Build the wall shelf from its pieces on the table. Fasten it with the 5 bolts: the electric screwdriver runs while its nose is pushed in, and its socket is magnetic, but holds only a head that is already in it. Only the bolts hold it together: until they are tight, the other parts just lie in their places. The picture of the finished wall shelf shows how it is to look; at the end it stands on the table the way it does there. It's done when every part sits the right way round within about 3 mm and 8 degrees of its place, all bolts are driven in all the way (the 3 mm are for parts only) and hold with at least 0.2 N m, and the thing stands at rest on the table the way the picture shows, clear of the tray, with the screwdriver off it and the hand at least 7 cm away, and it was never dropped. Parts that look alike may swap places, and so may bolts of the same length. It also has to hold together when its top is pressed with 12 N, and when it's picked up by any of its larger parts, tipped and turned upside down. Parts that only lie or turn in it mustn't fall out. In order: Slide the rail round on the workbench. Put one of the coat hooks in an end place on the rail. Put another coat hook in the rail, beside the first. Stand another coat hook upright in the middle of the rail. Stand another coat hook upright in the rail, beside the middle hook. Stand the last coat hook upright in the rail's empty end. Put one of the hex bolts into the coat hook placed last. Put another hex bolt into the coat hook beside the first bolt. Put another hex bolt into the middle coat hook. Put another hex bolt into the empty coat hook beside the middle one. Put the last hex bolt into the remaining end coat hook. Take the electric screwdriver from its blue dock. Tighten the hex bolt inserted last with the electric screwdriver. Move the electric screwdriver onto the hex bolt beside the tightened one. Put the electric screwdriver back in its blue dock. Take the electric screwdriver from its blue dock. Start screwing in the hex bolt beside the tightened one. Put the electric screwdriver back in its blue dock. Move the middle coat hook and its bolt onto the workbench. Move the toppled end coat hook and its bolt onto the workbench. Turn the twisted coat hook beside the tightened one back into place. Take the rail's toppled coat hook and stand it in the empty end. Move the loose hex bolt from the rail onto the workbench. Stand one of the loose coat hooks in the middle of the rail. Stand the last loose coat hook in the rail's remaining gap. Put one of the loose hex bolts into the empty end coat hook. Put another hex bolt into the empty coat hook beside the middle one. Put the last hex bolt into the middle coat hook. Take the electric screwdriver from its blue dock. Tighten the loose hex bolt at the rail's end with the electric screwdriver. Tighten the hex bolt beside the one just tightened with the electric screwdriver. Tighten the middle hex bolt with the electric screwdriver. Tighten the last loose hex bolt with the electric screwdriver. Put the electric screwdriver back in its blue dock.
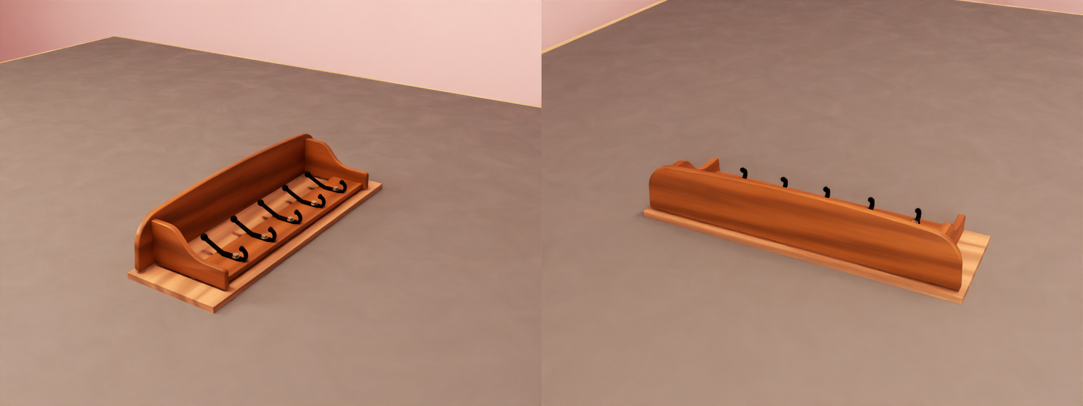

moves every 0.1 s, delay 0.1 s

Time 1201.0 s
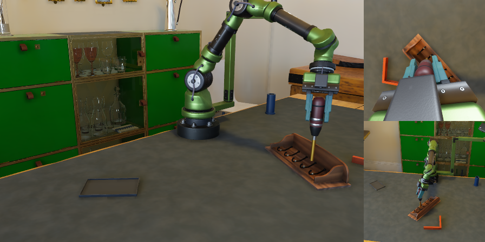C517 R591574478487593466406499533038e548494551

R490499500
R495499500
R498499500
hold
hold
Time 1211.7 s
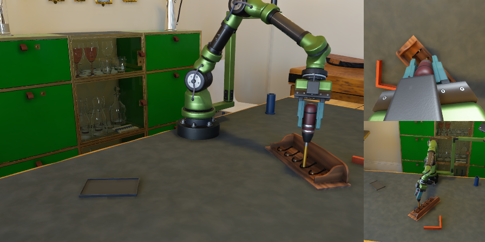C517 R587579478487593466406499533038e548494552

hold
R500503501
hold
hold
R500502500
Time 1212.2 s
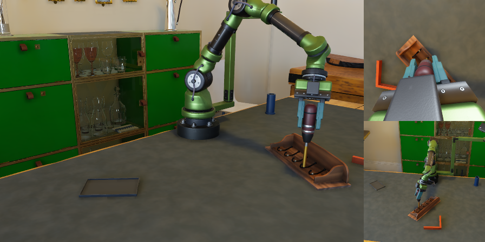C517 R587579478487593466406499533038e548494552

hold
hold
hold
hold
hold
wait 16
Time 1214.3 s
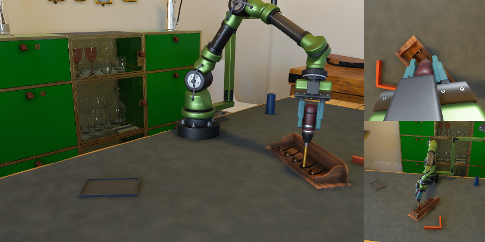C517 R587579478487593466406499533038e548494551

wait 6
R500504500
R500505500
R500505501
hold
hold
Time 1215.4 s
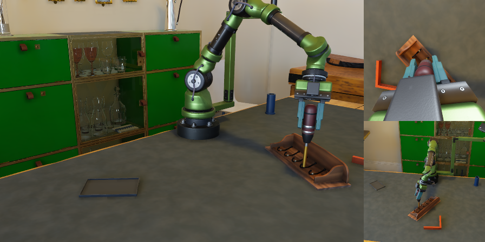C517 R587579478487593466406499533038e548494551

R500504500
hold
hold
hold
hold
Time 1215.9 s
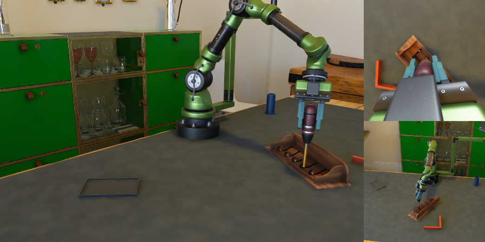C517 R587579478487593466406499533038e548494551

hold
R500504501
hold
hold
R500504500
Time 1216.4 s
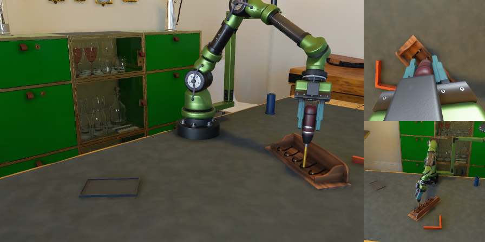C517 R587580478487593466406499533038e548494551

hold
hold
hold
hold
R500504501
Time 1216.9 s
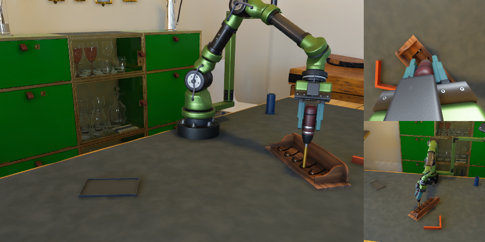C517 R587580478487593466406499533038e548494551

hold
hold
hold
hold
hold
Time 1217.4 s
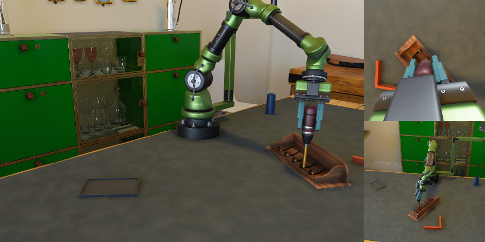C517 R587580478487593466406499533038e548494551

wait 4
R500502499
R501501498502500500500
R501502494505500501500
R502504491508500502500
R503505487511500502500
R503506484513500503500
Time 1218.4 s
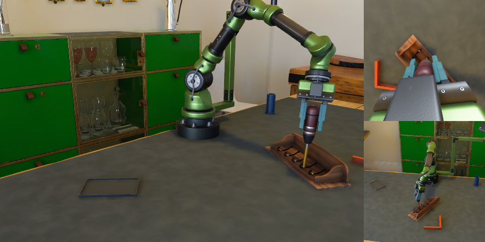C517 R587579476485595474406494533038e550497547

R504507482515500503500
R504508481516500503500
R504509482515500503500
R503508484513500503500
R503504488509500502500
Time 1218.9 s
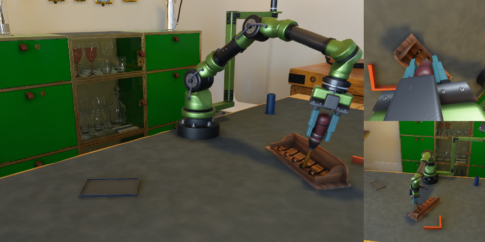C517 R590582467478597503407478529038e558515527

R502500492506500501500
R501496496
R500494499
hold
R500498500
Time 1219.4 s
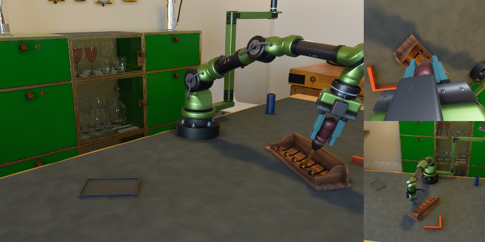C517 R590582463476596514407473526038e559528519

R500499500
hold
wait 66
R500498500
R500496500
R500493500
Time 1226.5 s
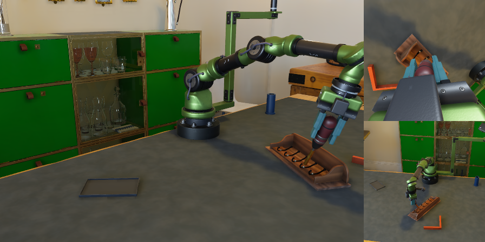C517 R591581463476596514407473526038e559528519

R500489501
R502485503500499500500
R505483508500496500500
R510482514499492499500
R515483522499488499500
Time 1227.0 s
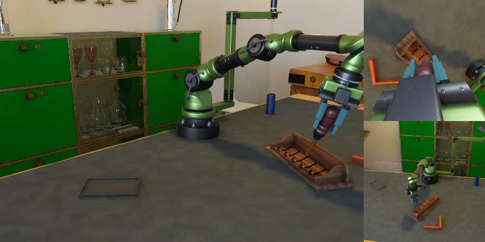C517 R592574465475596512406473522038e560526520

R519485530499484499500
R522489539498479499500
R525492546497476498500
R526493551497474497500
R525493554498473497500
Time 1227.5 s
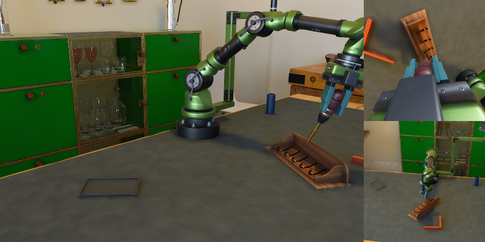C517 R604568486476597498404476486038e560509537

R523493558498472497500
R521494560498472497500
R519494561499471497500
R516493561500471496500
R513493561500471496500
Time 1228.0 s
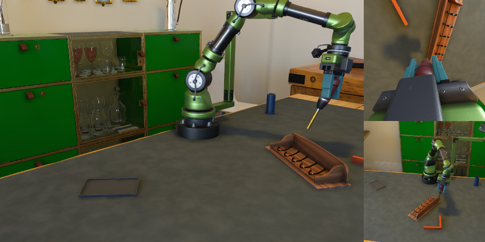C517 R614566515487598484421480442038e552495557

R510493561500470496500
R507493561500470496500
R505493561501471496500
R502494561501471496500
R500494560502470496500
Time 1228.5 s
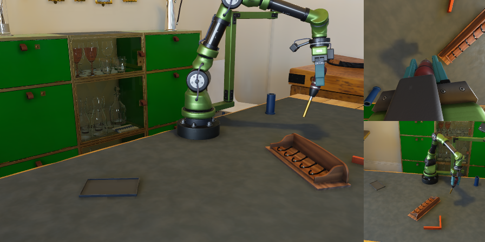C517 R619562553507598482469485406038e540488567

R498494558503470497500
R495494556502471497500
R494495555503471496500
R493494554504470497500
R492494553504470498500
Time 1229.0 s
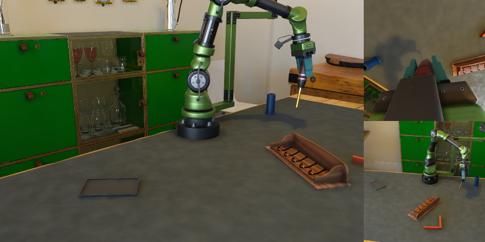C517 R616559585521598495524490404038e531484572

R491494553504471498500
R490494551504471498500
R489494549504471498500
R488495548504472499500
R487495547504472500500
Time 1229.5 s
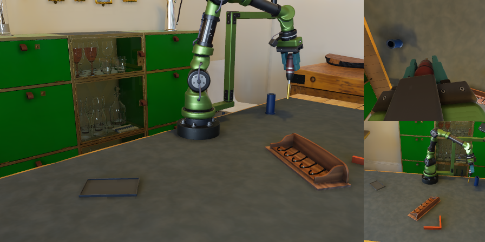C517 R610556613522596515573494432038e528484574

R487495547505472500500
R488495545505472500500
R488496542504473501500
R489498538504476501500
R490501532503480501500
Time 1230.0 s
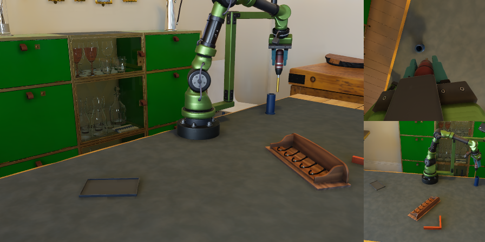C517 R603555638508595531597499477038e535486576

R493502524502485501500
R495503517502489501500
R497503510502493500500
R498503504
R500503501
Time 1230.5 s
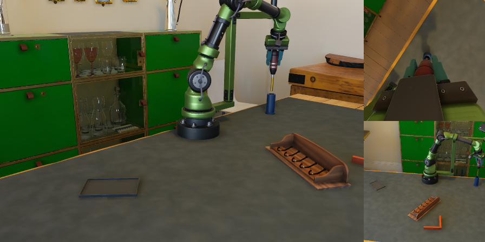C517 R599556649500593536600500500038e542488578

hold
R500499499499500500500
R500499499
hold
hold
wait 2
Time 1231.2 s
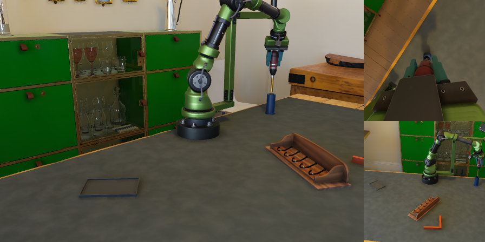C517 R600557649500594535600500500038e542489578

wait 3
R500500500
R501502500
R500507500
R500511499
R500515499
R500520500
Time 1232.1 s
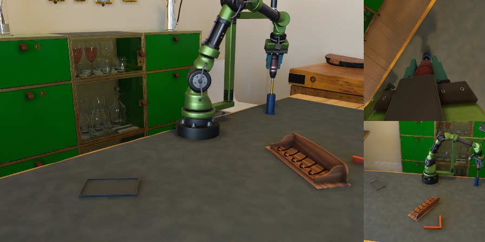C517 R600561649500594535600500500038e543489578

R500523500
R500524500
R500522500
R500521500
R500518500
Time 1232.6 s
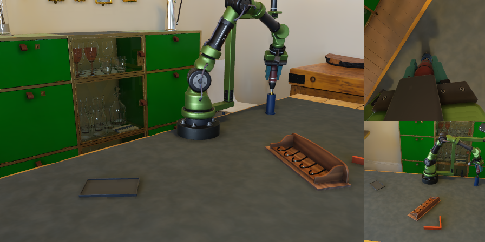C517 R600573649500594535600500500038e547491578

R500514500
R500510500
R499507500
R499505499
R500503499
